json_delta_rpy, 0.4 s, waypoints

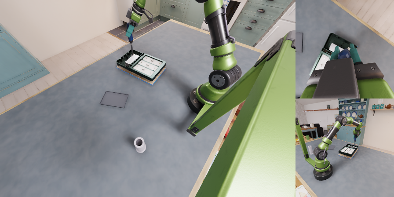R 591 0 204, 37 35 -86, 72 -69 2, 34. Camera 27 448 533, 36 -41 -84, -75 -67 0

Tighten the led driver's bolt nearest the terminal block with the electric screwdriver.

{"arm": {"position": {"x": -0.2, "y": -0.2, "z": 0.4}, "rotation": {"roll": 0.1, "pitch": 0.8, "yaw": -0.3}, "grip": 0.00}}
